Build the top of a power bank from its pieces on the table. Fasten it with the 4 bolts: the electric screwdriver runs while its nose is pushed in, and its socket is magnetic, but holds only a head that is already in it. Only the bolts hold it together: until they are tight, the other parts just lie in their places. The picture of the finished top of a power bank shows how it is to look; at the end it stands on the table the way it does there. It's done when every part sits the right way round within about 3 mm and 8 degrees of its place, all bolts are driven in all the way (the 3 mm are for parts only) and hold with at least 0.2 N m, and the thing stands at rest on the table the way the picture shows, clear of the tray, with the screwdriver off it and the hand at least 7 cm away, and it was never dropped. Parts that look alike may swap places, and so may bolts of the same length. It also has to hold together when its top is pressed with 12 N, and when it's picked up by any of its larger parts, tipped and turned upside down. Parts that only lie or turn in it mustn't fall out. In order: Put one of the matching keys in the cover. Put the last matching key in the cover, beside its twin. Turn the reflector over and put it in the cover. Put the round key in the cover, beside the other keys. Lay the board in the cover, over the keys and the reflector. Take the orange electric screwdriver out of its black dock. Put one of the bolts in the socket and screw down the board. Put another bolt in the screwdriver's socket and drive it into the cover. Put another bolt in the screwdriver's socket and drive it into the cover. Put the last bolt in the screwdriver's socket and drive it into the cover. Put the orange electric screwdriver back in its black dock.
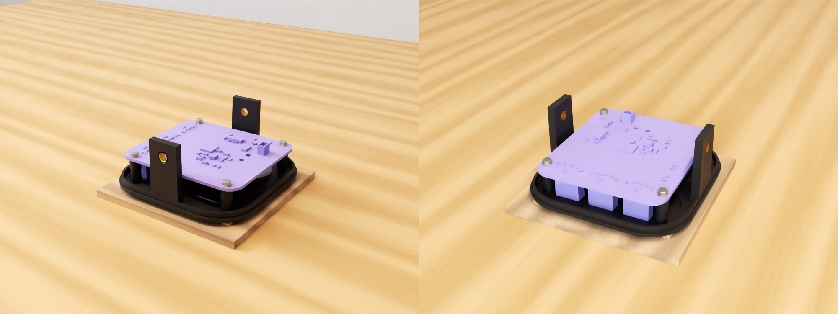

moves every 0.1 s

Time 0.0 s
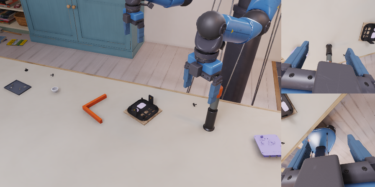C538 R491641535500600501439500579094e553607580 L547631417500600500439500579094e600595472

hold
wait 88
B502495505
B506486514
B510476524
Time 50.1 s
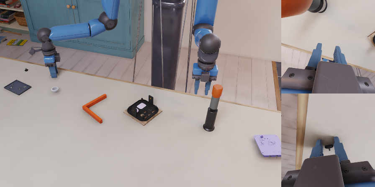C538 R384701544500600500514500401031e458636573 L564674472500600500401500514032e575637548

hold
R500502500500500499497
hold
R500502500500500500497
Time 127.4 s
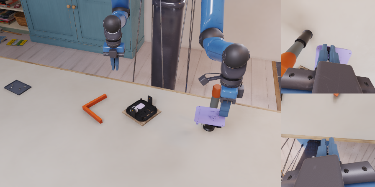C538 R469676522500600501400500505008e473635599 L571659423502600495465496406007e574626502

L455490499499544499500
R500500500500500500500 L454492501498544499500
L454493505498543499500
L454495509498544498500
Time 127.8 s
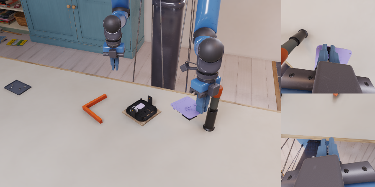C538 R469676522500600501400500505008e473635599 L553656424500600492419496441007e566626502

L455497512499544498500
L455499514499544498500
L456502517500544498500
L457504521500544497500
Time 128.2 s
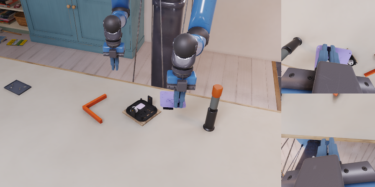C538 R469676522500600501400500505008e473635599 L531656431498600491401500513007e560627505

L459505524500544497500
L461507527501544497500
L464509529502544497500
L467511531502543498500
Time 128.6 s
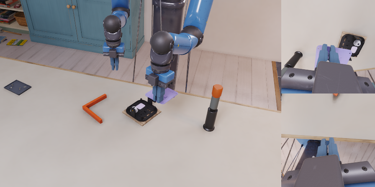C538 R469676522500600501400500505008e473635599 L516659442498600493425503566007e554628511

L470513533502543498500
L472514534502544497500
L473514534502544497500
L474516533502544498500
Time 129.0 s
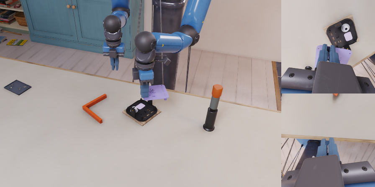C538 R469676522500600501400500505008e473635599 L502666458500600497491503600007e552630518

L476517532501544499500
L477517531500544499500
L480518528500541499500
L483520524501536500500
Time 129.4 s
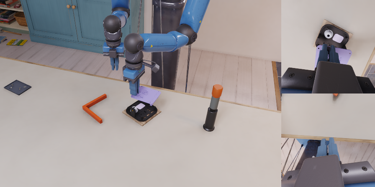C538 R469676522500600501400500505008e473635599 L492674471500600498552502585007e551632524

L488522517501526500500
L493523510500516500500
L497519504500507500500
L500513501500502500500
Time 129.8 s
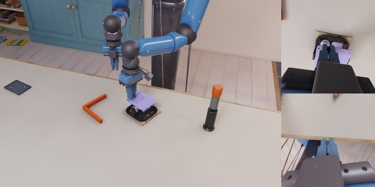C538 R469676522500600501400500505008e473635599 L490684475500600498569501572007e551632527

L500507500
hold
hold
hold
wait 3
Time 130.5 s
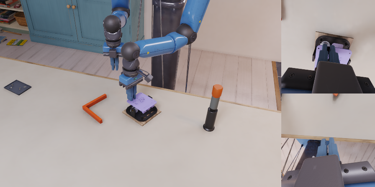C538 R469676522500600501400500505008e473635599 L490685475500600498569501572007e551632527

L500504501500500501500
L499510501499500501500
L499513501498499502500
L499513501497499503500
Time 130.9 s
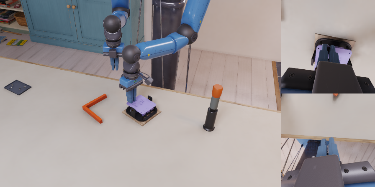C538 R469676522500600501400500505008e473635599 L489689475497600496569504573007e552633528

L500510501
L500506500498500501500
L500503500499500501500
L501501500500500501500
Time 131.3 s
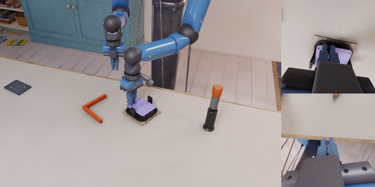C538 R469676522500600501400500505008e473635599 L489692476496600494568507573007e554633529

L501500499501500501500
hold
L501501499
L502501499501500501500
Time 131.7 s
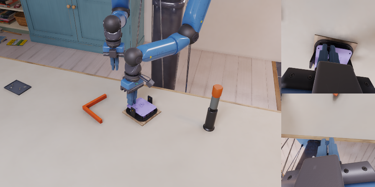C538 R469676522500600501400500505008e473635599 L490692475495600495568507573007e554633529

L502500500
L502500501
L502501502
L502501502
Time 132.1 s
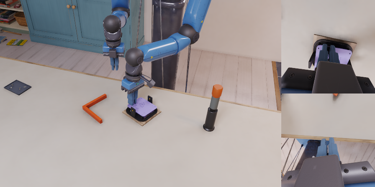C538 R469676522500600501400500505008e473635599 L490692476494600496568507573007e555634529

L501501501501500500500
hold
L501501500502500499500
L500502500502500499500
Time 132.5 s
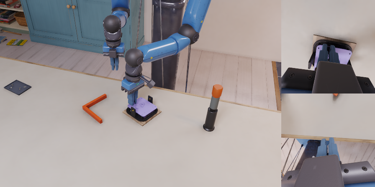C538 R469676522500600501400500505008e473635599 L490692476495600498568505573007e554633529

L500502500502500499500
L500501500502500499500
L500501500
L500501499501500499500
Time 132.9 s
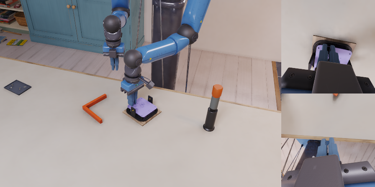C538 R469676522500600501400500505008e473635599 L490693476497600500568502573007e553633528

hold
hold
hold
hold
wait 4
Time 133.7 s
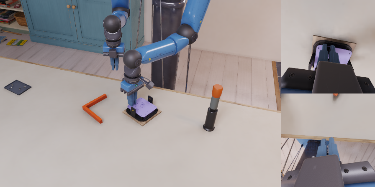C538 R469676522500600501400500505008e473635599 L490693476498600501568501573007e552633527

hold
hold
hold
hold
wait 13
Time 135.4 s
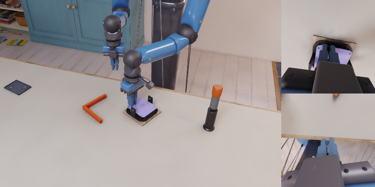C538 R469676522500600501400500505008e473635599 L490693476498600501568501573007e552633527

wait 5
L500501500500500500509
hold
hold
hold
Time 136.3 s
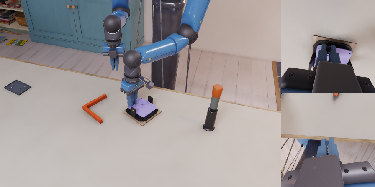C538 R469676522500600501400500505008e473635599 L490693475498600501568501573016e552633527

hold
hold
L500500500
L500498500
L500494500
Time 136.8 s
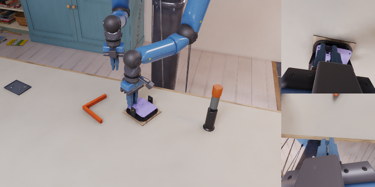C538 R469676522500600501400500505008e473635599 L490692475498600501568501573016e552633527

L500489500
L500484500
L500479501
L500478501
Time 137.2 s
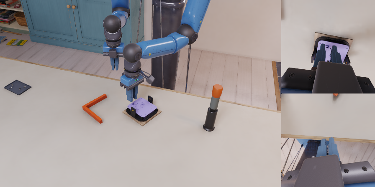C538 R469676522500600501400500505008e473635599 L490684476497600501568501573016e552633527

L500482500
L499488499
hold
L500499500
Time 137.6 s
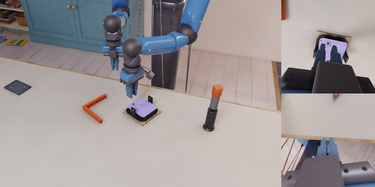C538 R469676522500600501400500505008e473635599 L490680476498600501568501573016e552632526

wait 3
R500497500 L500497500
R500490500e500490500 L500491500e500490500
R500483500e500481501 L500483500e500481500
R501478500e500475501 L500477500e500475500
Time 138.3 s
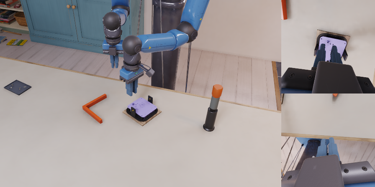C538 R469672522500600501400500505008e473631599 L490676475498600501568501573016e552628526

R501474501e500472501 L500473501e500473500
R500469500e500468501 L500470500e500468500
R500468500e500464501 L500469500e501464500
R500469499e500461501 L500469500e501461501
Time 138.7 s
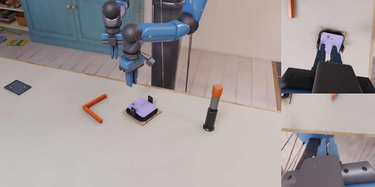C538 R469659522500600500400500505008e473621599 L490663476498600501568501573016e551618526

R500472499e500459502 L500471500e502460501
R500476500e500459503 L500476500e502461502
R500481500e500463503 L500482500e503465502
R500489500e500470503 L501489501e503472502
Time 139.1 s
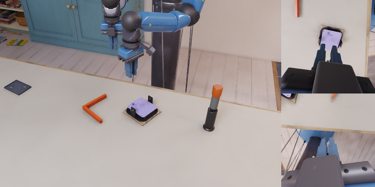C538 R469648522500600500400500505008e473611599 L490653475498600501568501573016e551608526

Re500480503 Le503482502
L500499500
hold
hold
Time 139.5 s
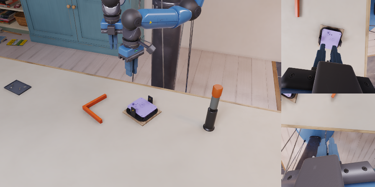C538 R469648522500600501400500505008e473606599 L490652476498600501568501573016e552603526

hold
hold
B500497500
R500499500 B500489500
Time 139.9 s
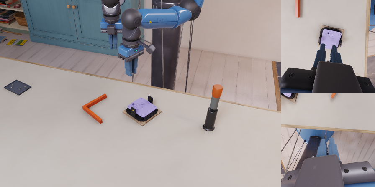C538 R469648522500600501400500505008e472606600 L490652476497600501568501573016e551603527

B500480500
L497500501 B499471500
B499463500
B499456500
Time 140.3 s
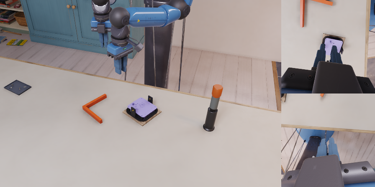C538 R455647526500600501400500505008e461606603 L476652480497600501568501573016e540603531

B499452500
B499450500
B499449500
B499450500
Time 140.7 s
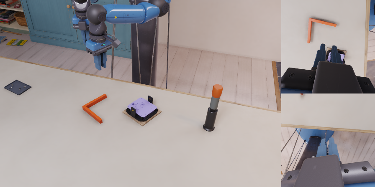C538 R434647534500600501400500505008e440606611 L455652488498600501568501573016e519603538

B499452500
B499457500
B499462500
B499470500
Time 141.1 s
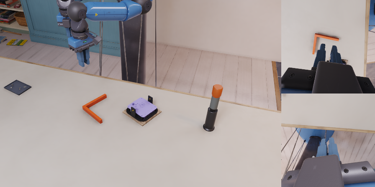C538 R416648540500600501400500505008e422606617 L437652494498600501568501573016e501603544

B500479500
B500489500
hold
hold
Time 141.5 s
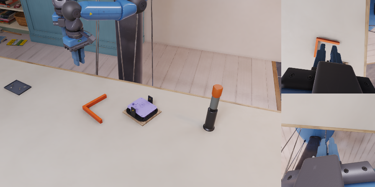C538 R412648541500600501400500505008e416606619 L434652495498600501568501573016e495603546

hold
hold
hold
hold
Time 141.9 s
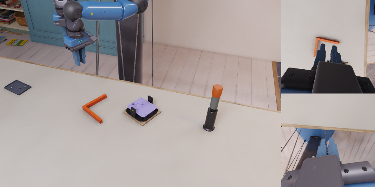C538 R413647541500600501400500505008e417606619 L434652495498600501568501573016e496603546

hold
hold
hold
hold
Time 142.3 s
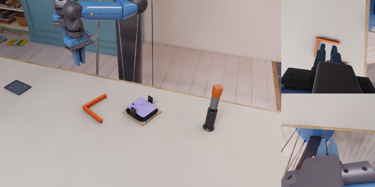C538 R413647541500600501400500505008e417606619 L434652495498600501568501573016e496603546

hold
hold
hold
hold
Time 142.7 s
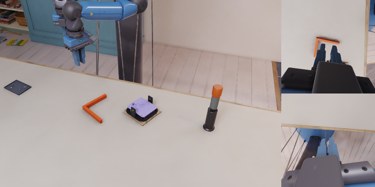C538 R412647541500600501400500505008e417606619 L434652495498600501568501573016e496603546

hold
hold
hold
hold
hold
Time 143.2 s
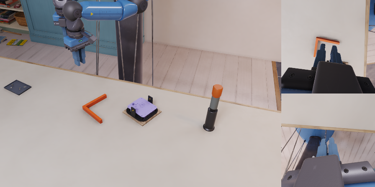C538 R413647541500600501400500505008e417606619 L434652495498600501568501573016e496603546

hold
hold
hold
L504499499500498500504
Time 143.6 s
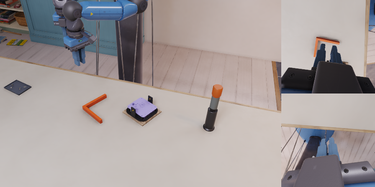C538 R413647541500600501400500505008e417606619 L434652495498600501568501573016e496603546

L510497497500495500500
L520494493500489500506
L531492489500483500500
L539491486500478499505
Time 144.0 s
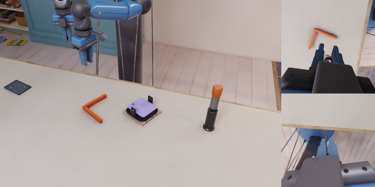C538 R412647541500600501400500505008e417606619 L444649491497600500552501585027e500605547

L544491485501475499500
L546491483500474499505
L546493482500473499500
L546495483500473499505
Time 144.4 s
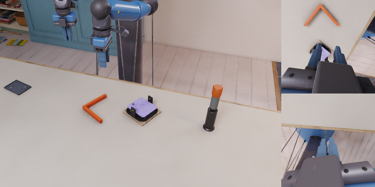C538 R413647541500600501400500505008e417606619 L462646484498600500519500598032e507606548

L547496483500473499500
L547496483500472499505
L547497484500471499500
L546497484500472499505
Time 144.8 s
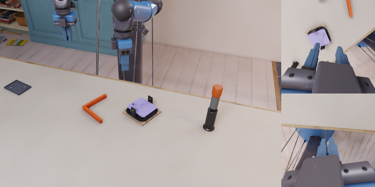C538 R413647541500600501400500505008e417606619 L485644476498600500471500596047e512607549

L546496483500472499500
L547496483500472499505
L547497484501472499500
L546497483501472500505
